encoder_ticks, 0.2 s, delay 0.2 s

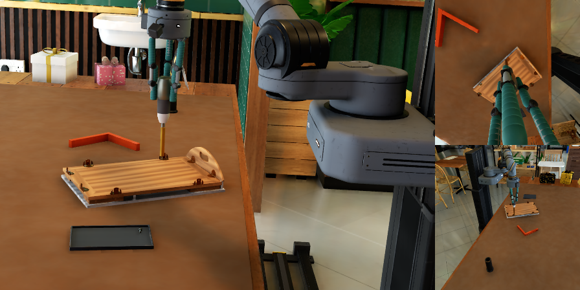R joints -16 76 48 63 -22 80 -20, 458 -363 186, 3 -2 -100, -89 -46 -2, 37. Torso joints 744. Base. Camera 337 1227 528, -1 -96 -28, -100 -1 6
1862,2909,2590,2761,1801,2959,1822,37,744,0,0,2048

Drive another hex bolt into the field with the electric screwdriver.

1858,2913,2594,2764,1802,2953,1824,20,744,0,0,2048
